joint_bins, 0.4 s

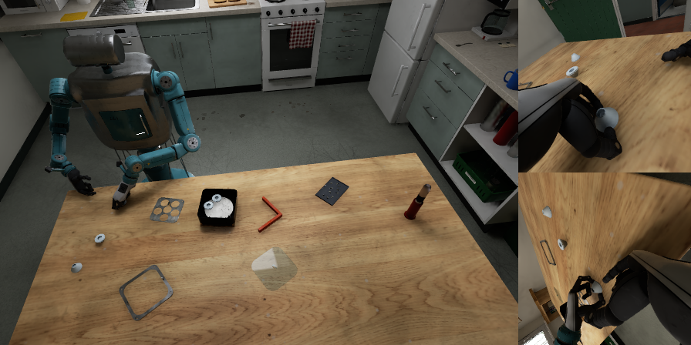R joints -16 32 -1 120 86 -40 92, 401 -169 834, 41 88 23, 43 4 -90, 39, tips 15 10 125, 15 83 126, 7 44 74. L joints 39 15 -56 100 23 -65 41, 462 -42 757, -11 -25 -96, -91 42 0, 21, tips 17 -22 106, 17 -72 107, 6 -45 63. Torso joints 253. Base. Camera 1381 534 1902, -66 6 -75, 12 99 -3

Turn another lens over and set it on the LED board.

128 128 128 128 128 128 128 104 128 128 128 128 128 128 128 128 128 127 133 138 132 150 135 125 17 128 128 128 128 128 128 128 128 128 128 128 128 128
